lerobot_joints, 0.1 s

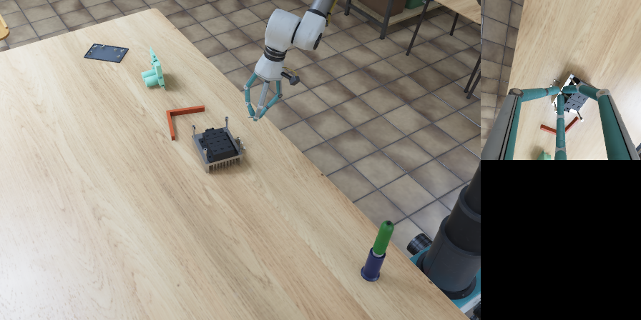R joints 52 90 -81 115 67 -54 44, 439 -542 158, 22 -4 -98, 96 -18 22, 7, tips 0 -9 198, 9 5 198, -9 5 198. Torso joints 486. Base. Camera 1104 377 1141, -39 -58 -72, -84 54 1
{"j1.pos": 51.9, "j2.pos": 90.3, "j3.pos": -81.3, "j4.pos": 114.9, "j5.pos": 66.6, "j6.pos": -53.6, "j7.pos": 43.6, "grip.pos": 4, "thumb_x.pos": 0.0, "thumb_y.pos": -9.4, "thumb_z.pos": 198.2, "index_x.pos": 9.1, "index_y.pos": 5.1, "index_z.pos": 198.4, "middle_x.pos": -9.2, "middle_y.pos": 4.6, "middle_z.pos": 198.2, "t1.pos": 485.9, "forward.pos": 0.0, "left.pos": 0.0, "turn_left.pos": 0.0}

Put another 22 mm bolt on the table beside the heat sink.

{"j1.pos": 51.4, "j2.pos": 90.0, "j3.pos": -81.6, "j4.pos": 114.2, "j5.pos": 66.2, "j6.pos": -52.8, "j7.pos": 43.6, "grip.pos": 0, "thumb_x.pos": 0.0, "thumb_y.pos": -7.7, "thumb_z.pos": 197.2, "index_x.pos": 6.9, "index_y.pos": 4.0, "index_z.pos": 197.5, "middle_x.pos": -6.6, "middle_y.pos": 3.0, "middle_z.pos": 197.1, "t1.pos": 485.9, "forward.pos": 0.0, "left.pos": 0.2, "turn_left.pos": 0.0}
